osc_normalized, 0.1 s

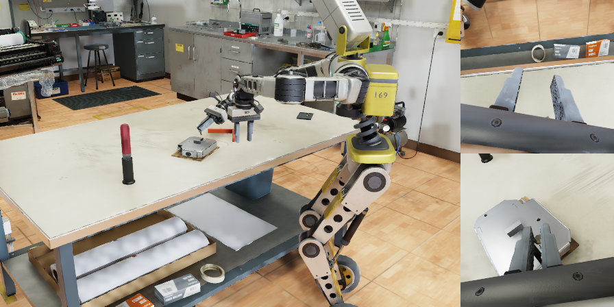R 647 -121 89, 62 61 -50, 70 -71 0, 10. L 421 196 164, 1 0 -100, 86 52 1, 38. Base. Camera 241 1782 730, 13 -92 -37, -99 -15 1

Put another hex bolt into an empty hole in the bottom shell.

[0.030, 0.023, 0.000, 0.000, 0.000, 0.000, 0.99, 0.000, 0.000, 0.000, 0.000, 0.000, 0.000, 0.31, 0.000, 0.000, 0.000]
